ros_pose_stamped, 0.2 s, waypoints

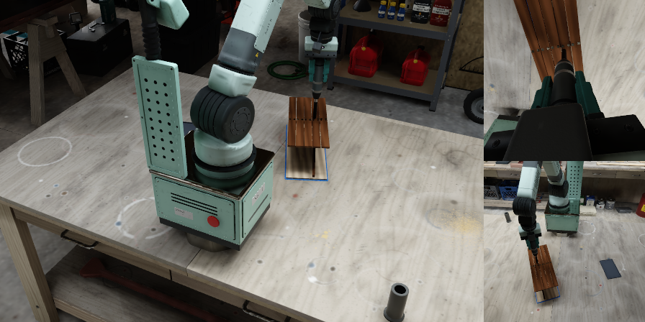R 468 -110 286, 0 0 -100, 37 -93 0, 31. Camera -927 -554 1003, 72 37 -58, 45 -89 -1
pose: {position: {x: 0.4681, y: -0.1095, z: 0.2864}, orientation: {x: -0.982, y: -0.189, z: 0.001, w: 0.002}}
gripper: {position: 0.0311}

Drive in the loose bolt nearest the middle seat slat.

pose: {position: {x: 0.4683, y: -0.1094, z: 0.2871}, orientation: {x: -0.982, y: -0.189, z: 0.001, w: 0.002}}
gripper: {position: 0.0002}
